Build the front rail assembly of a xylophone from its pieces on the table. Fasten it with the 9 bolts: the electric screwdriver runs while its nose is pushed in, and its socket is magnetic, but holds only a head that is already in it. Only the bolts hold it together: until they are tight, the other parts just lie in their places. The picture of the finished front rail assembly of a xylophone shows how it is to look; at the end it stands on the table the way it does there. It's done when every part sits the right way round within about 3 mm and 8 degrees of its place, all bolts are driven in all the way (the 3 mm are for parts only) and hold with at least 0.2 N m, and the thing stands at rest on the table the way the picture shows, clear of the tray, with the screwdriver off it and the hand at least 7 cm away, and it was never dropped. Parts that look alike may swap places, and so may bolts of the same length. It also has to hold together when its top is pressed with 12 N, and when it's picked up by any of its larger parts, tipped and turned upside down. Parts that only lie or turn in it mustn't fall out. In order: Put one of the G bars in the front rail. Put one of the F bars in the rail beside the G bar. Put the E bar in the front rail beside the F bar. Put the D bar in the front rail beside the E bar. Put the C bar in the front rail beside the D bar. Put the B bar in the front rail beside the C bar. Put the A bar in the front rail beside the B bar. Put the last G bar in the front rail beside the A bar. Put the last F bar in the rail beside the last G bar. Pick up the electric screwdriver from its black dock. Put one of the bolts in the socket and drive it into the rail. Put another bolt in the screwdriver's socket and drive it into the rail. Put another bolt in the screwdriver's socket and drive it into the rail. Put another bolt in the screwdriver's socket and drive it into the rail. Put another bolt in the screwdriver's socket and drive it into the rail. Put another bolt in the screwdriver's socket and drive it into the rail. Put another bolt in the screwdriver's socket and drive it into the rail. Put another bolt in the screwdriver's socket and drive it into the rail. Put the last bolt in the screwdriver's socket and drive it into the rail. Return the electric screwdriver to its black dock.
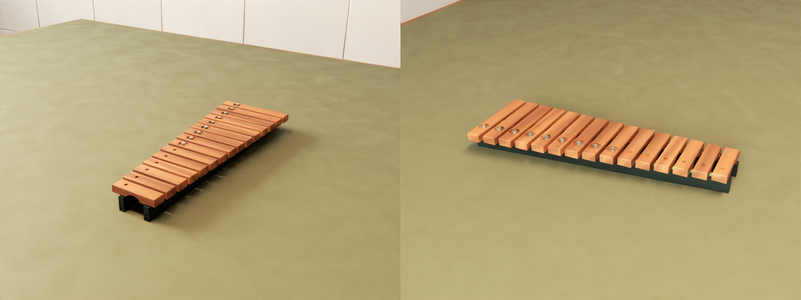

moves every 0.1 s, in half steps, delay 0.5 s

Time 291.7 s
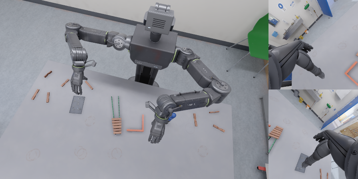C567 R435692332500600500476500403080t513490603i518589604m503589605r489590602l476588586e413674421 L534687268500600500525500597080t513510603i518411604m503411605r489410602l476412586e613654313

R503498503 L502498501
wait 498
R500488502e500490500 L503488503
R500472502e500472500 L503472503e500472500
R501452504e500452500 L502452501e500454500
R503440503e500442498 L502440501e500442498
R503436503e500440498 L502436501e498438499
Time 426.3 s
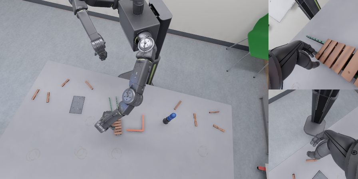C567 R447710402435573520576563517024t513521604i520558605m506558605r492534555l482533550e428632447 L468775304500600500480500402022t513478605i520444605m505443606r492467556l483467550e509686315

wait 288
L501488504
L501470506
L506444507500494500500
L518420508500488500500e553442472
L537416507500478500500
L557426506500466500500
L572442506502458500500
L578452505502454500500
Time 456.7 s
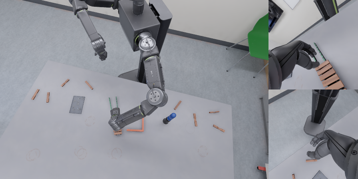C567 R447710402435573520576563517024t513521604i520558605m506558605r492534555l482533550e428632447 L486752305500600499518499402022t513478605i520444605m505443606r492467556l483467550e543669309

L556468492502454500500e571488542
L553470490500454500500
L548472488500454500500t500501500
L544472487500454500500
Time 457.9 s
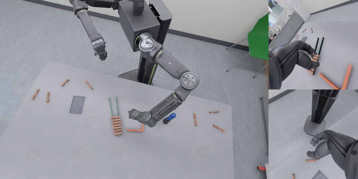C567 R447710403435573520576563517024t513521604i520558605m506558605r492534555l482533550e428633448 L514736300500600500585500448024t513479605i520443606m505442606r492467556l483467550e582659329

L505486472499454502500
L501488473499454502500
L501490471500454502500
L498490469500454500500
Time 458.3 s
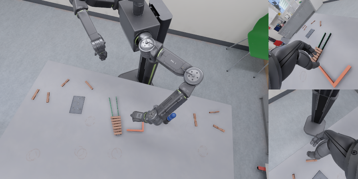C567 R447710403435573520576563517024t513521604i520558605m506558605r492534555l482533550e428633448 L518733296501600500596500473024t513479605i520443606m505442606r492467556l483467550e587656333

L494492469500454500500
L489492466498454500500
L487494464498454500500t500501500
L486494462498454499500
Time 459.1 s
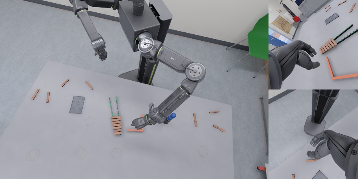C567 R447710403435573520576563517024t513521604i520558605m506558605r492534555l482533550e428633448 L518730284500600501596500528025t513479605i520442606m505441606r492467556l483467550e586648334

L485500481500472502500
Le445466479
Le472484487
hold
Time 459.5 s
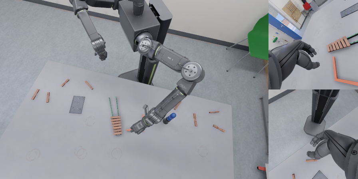C567 R447710402435573520576563517024t513521604i520558605m506558605r492534555l482533550e428633448 L516729277501600500585499553026t513480605i520442606m505441606r492467556l483467550e577639330

hold
hold
hold
hold
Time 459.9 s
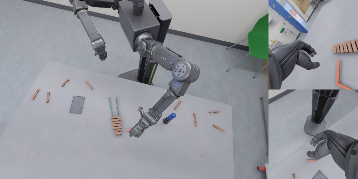C567 R446710402435573520576563517024t513521604i520558605m506558605r492534555l482533550e428633448 L513729273500600501573500568026t513480605i520442606m505441606r492467556l483467550e565630325

hold
hold
hold
hold
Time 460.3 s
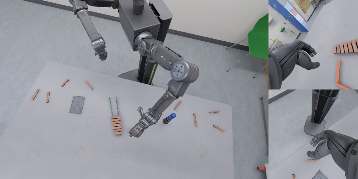C567 R447710402435573520576563517024t513521604i520558605m506558605r492534555l482533550e428632447 L513729273500600501573500568026t513480605i520442606m505441606r492467556l483467550e563629324

hold
B499501505
B498504514
L502498501 B497507525
B495510535
B493513544
B492515553
B491516561
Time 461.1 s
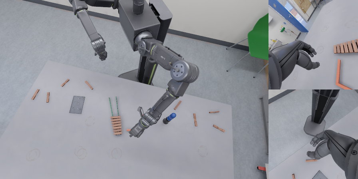C567 R447710402435573520576563517024t513521604i520558605m506558605r492534555l482533550e428632447 L513729273500600501573500568026t513480605i520442606m505441606r492467556l483467550e564629324

B490518568
B489520573
B488521577
B487522580
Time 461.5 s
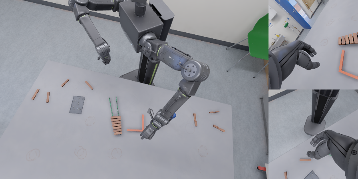C567 R454710392433573513574563524024t513521604i520558605m506558605r492534555l482533550e432632434 L534729269500600501566500575026t513480605i520442606m505441606r492467556l483467550e579629326

B487522581
B487522582
B487522581
L499496504500500498500 B488522578
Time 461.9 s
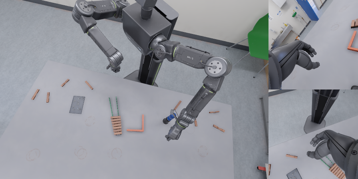C567 R472710373432573500568563538024t513521604i520558605m506558605r492534555l482533550e441632410 L574729269499600500550500587026t513480605i520442606m505441606r492467556l483467550e607629333

B489520574
L499498502 B489519569
B490517562
B492515555
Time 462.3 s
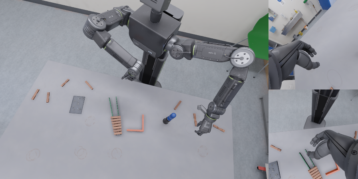C567 R499710356434573483557563553024t513521604i520558605m506558605r492534555l482533550e460632385 L623729279499600500528500596026t513480605i520442606m505441606r492467556l483467550e639629350

B493513547
B495511538
B496508527
B498504517
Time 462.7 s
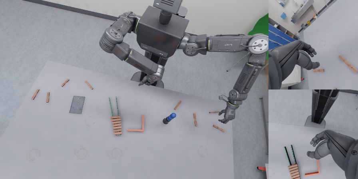C567 R526710346439573469543563565024t513521604i520558605m506558605r492534555l482533550e482632366 L664729299500600500506500600026t513480605i520442606m505441606r492467556l482467550e664628370

hold
hold
hold
hold
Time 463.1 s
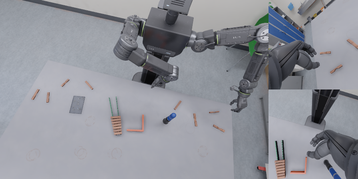C567 R543710344444573461535563570024t513521604i520558605m506558605r492534555l482533550e498632356 L686729315500600500493500600026t513480605i520442606m505441606r492467556l483467550e678628387

hold
hold
hold
hold
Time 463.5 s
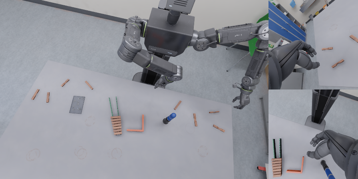C567 R548710343446573459532563571024t513521604i520558605m506558605r492534555l482533550e501632355 L693729320500600500488500599026t513480605i520442606m505441606r492467556l483467550e680628390

hold
hold
hold
hold
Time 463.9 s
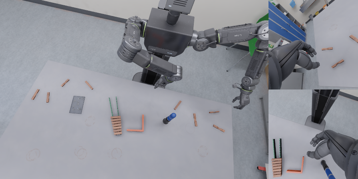C567 R549710343446573459532563571024t513521604i520558605m506558605r492534555l482533550e502632355 L693729320500600500488500599026t513480605i520442606m505441606r492467556l483467550e680628391

hold
hold
hold
hold
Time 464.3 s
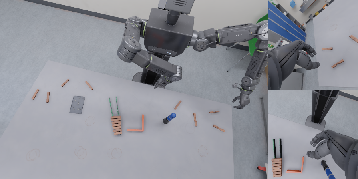C567 R548710343446573459532563571024t513521604i520558605m506558605r492534555l482533550e501632355 L692729320500600500488500599026t513480605i520442606m505441606r492467556l483467550e680628390

hold
L499500502
L499520502
L496544501
L496574499
L496596499
L496612499
L497616503
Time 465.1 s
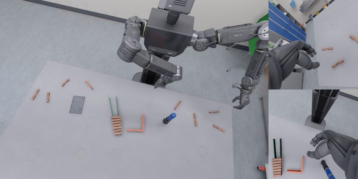C567 R548710343446573459532563571024t513521604i520558605m506558605r492534555l482533550e501632355 L693729320500600500488500599026t513480605i520442606m505441606r492467556l483467550e680628390

L497602503
L497580505
L497548505
hold
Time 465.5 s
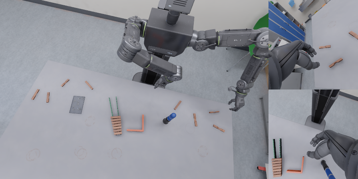C567 R548710343446573459532563571024t513521604i520558605m506558605r492534555l482533550e501632355 L692742320500600500489499599026t513480605i520442606m505441606r492467556l483467550e682635384

hold
hold
hold
hold
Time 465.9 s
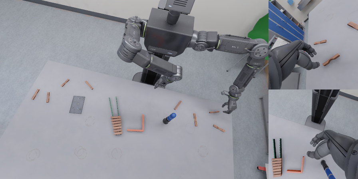C567 R549710343446573459532563571024t513521604i520558605m506558605r492534555l482533550e501632355 L692760320500600501488499599026t513480605i520442606m505441606r492467556l483467550e685649378

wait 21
L498504500
L499518502
L499536502
L501554504498502500500
L501564504
L501564504
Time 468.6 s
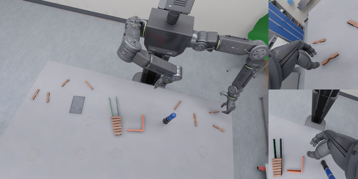C567 R548710343446573459532563571024t513521604i520558605m506558605r492534555l482533550e501632355 L692761320500600500488500599026t513480605i520442606m505441606r492467556l482467550e685652378

L499556504
L499544502
L499532502
hold
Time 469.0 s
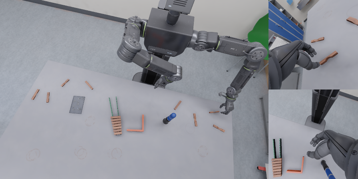C567 R548710343446573459532563571024t513521604i520558605m506558605r492534555l482533550e501632355 L692767320500600500489500599026t513480605i520442606m505441606r492467556l482467550e685657378

hold
L499500502
hold
hold
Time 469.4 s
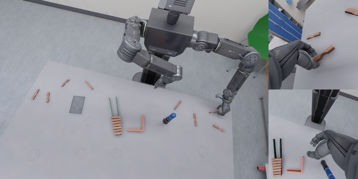C567 R549710343446573459532563571024t513521604i520558605m506558605r492534555l482533550e501632355 L692777320499600500489500599026t513480605i520442606m505441606r492467556l482467550e686668379

Lt500495500i500506500m500505500
Lt500494500i500507500m500506500
Li500508500
Lt500495499i500508499m500506499
Lt500495500i500508500m500506500
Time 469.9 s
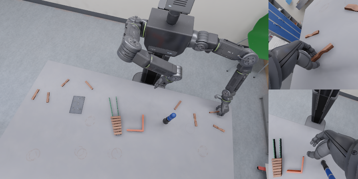C567 R548710343446573459532563571024t513521604i520558605m506558605r492534555l482533550e501632355 L692780320500600500489500599026t513480605i520442606m505441606r492467556l483467550e685671379

Li500507499m500506500
L499496502t500496500i500507499m500505500
L497496503t500501500i499501499m500506500
L497494503t501494498i499504498m500502498l500500499
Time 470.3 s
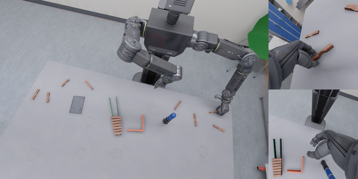C567 R548710343446573459532563571024t513521604i520558605m506558605r492534555l482533550e501632355 L692780320500600500489500599014t513475605i520448606m505447606r492467556l482467550e685671379

Lt501487496i498506498m500504497r500500498l500500498
Lt502482494i498508498m500504497
Lm499505497r500500497l500500498
Li498509497m499506497l500500498
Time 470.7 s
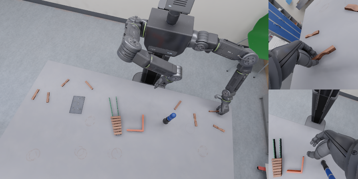C567 R548710343446573459532563571024t513521604i520558605m506558605r492534555l482533550e501632355 L692779320500600500489500599006t512473605i521455606m505453606r492467556l482467550e685671379

Lm499507497r500500498
Lr500500498l501500498
Li497509496r500500498
Lt502485495r500500498l500500498
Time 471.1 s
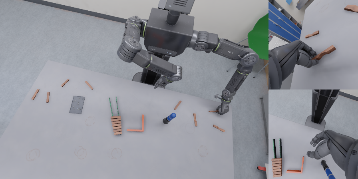C567 R548710343446573459532563571024t513521604i520558605m506558605r492534555l482533550e501632355 L692779320500600500489500599004t512471604i520455606m506453605r492467554l482467549e686670379

Lr500500498l500500498
Lr500500498
Lr500499498l500499498
hold
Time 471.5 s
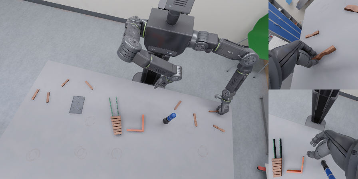C567 R548710343446573459532563571024t513521604i520558605m506558605r492534555l482533550e501632355 L692779320500600500489500599004t512471604i521455606m505453605r492467551l483467546e686670379

hold
Lr499499499l500499499
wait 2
Lr500499499
hold
Lr500499500
Lr500499500
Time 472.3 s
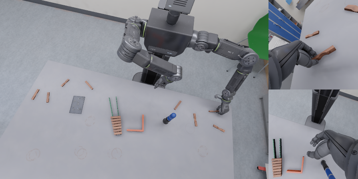C567 R548710343446573459532563571024t513521604i520558605m506558605r492534555l482533550e501632355 L692779320500600500489500599004t512471604i520455606m505453605r491465547l482465543e686670379

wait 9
Lt503485495
hold
hold
hold
hold
hold
hold
hold
Li498508497
hold
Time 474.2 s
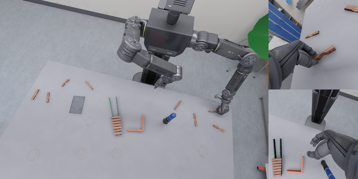C567 R548710343446573459532563571024t513521604i520558605m506558605r492534555l482533550e501632355 L692779320500600500489500599004t512471604i520455606m505453605r492464547l482465543e686670379

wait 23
Lm500507496
hold
hold
Lt502485495
hold
hold
hold
hold
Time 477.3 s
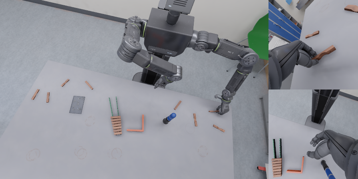C567 R548710343446573459532563571024t513521604i520558605m506558605r492534555l482533550e501632355 L692779320500600500489500599004t513471605i520455606m506454605r492464547l482465543e686670379

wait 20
Lt503485495
hold
hold
hold
hold
hold
hold
hold
Lm499506497
hold
hold
hold
hold
hold
hold
Li498507497
hold
Lt502484494
hold
hold
Lt502485495i498508497
Lm499507497
hold
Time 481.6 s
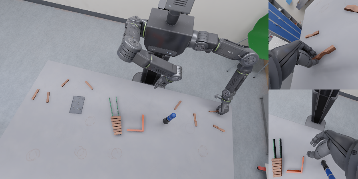C567 R548710343446573459532563571024t513521604i520558605m506558605r492534555l482533550e501632355 L692779320500600500489500599004t513471605i520455606m506453605r492464547l482465543e686670379

hold
hold
hold
hold
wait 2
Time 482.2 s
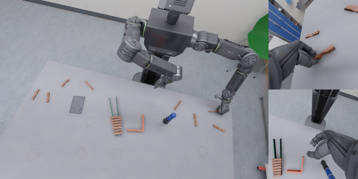C567 R548710343446573459532563571024t513521604i520558605m506558605r492534555l482533550e501632355 L692779320500600500489500599004t513471604i520454606m505453605r492464547l482465543e686670379

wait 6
R501498504501500498500 L499494502
R507492513506504490500e499492504 L499482502
R518486522512506482500m500501500e496484507 L496466501
R527482532518510475500e490480511 L488448503498502499500
R535480539523512467500e484488508 L474438505496506499500
R539476540526516464500 L448442507489510497500
R541472539525516462500t500499500 L423454507483516496500
R540466535526518464500 L403468508478520493500
